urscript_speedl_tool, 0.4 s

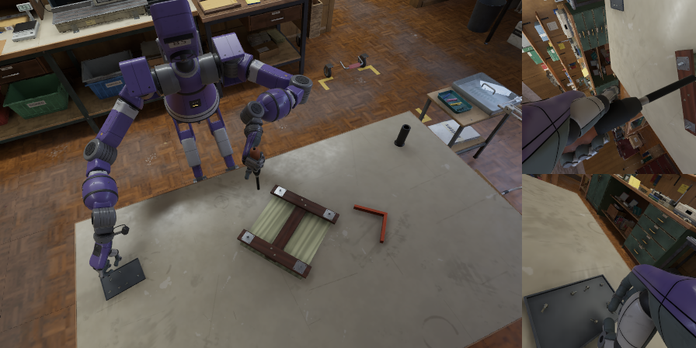R -606 1090 415, 9 100 -4, -42 0 -91, 4, tips 17 34 106, 18 61 108, 6 44 74, -10 40 66. L -24 807 628, 65 33 -69, 75 -9 66, 0, tips 65 -96 79, 21 -30 73, 6 -26 66, -11 -26 62. Base. Camera 1119, -4 79 61, 100 5 0

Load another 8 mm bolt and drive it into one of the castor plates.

speedl(in_tool([0.030, -0.002, 0.054, 0.01, 0.02, -0.09]), a=5) # right
rq_move(255) # right
set_thumb([0.003, 0.007, -0.005]) # right
set_index([0.003, -0.011, -0.006]) # right
set_middle([0.001, 0.000, -0.011]) # right
set_ring([0.000, 0.001, -0.011]) # right
speedl(in_tool([0.000, 0.000, 0.000, 0.00, 0.00, 0.00]), a=5) # left
rq_move(255) # left
set_thumb([0.000, 0.000, 0.000]) # left
set_index([0.000, 0.000, 0.000]) # left
set_middle([0.000, 0.000, 0.000]) # left
set_ring([0.000, 0.000, 0.000]) # left
set_base([0.000, 0.000, 0.000])
